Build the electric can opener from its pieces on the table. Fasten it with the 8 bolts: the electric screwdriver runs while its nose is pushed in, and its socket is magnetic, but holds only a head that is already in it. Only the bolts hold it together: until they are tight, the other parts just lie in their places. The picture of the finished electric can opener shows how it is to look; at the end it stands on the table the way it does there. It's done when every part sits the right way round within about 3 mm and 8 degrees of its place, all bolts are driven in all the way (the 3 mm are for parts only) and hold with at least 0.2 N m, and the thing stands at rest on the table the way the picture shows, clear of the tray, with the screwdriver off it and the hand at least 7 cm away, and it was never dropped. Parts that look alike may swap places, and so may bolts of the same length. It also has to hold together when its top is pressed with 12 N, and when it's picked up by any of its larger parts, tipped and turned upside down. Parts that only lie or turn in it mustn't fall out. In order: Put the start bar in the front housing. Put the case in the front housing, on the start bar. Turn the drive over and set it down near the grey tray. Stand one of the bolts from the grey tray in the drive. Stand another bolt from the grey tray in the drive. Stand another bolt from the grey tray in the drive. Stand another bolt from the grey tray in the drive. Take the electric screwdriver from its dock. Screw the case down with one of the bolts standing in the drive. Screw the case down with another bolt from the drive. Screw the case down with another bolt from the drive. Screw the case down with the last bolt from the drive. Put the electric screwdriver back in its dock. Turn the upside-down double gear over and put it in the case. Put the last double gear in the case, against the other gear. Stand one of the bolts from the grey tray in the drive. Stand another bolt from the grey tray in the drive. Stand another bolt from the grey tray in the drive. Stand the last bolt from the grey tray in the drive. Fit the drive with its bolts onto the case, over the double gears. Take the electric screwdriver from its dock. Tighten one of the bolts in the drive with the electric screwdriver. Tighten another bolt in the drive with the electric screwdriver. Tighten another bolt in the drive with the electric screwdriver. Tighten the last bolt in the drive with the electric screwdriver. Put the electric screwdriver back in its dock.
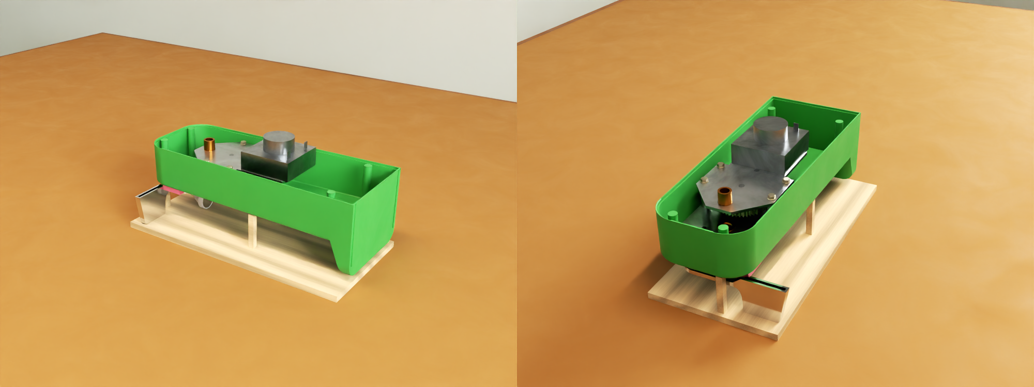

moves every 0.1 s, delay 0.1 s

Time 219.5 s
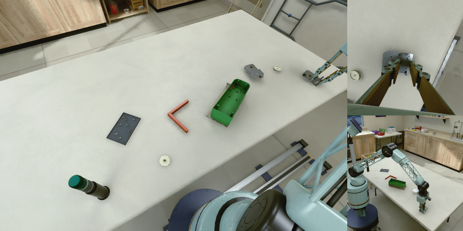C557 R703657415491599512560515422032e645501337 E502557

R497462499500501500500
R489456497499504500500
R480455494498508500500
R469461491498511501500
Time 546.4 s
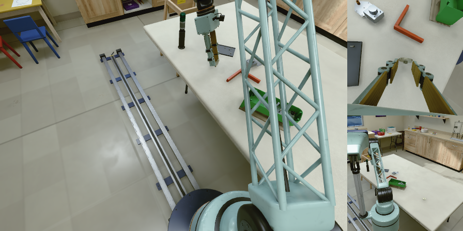C557 R561653446537586465442491419045e540514381 E502557

R504509501499507482500
R502510500
R501511500
R501507499500499498500
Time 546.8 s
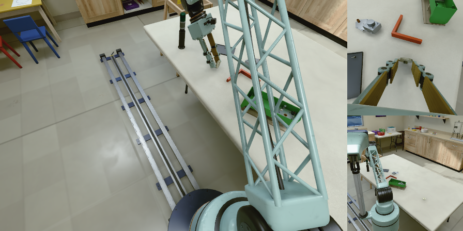C557 R562657447547579461436500423045e535522385 E502557

R499503500
hold
hold
hold
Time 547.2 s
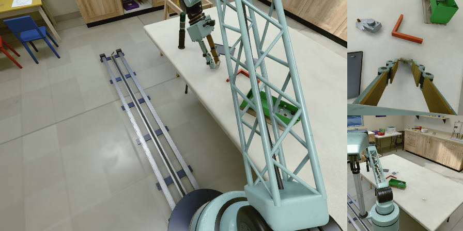C557 R562658447548579462437501422045e534523385 E502557

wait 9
R500501500
R499502501
R497503502500500501500
R496502503501500502500
R496501503503500504500
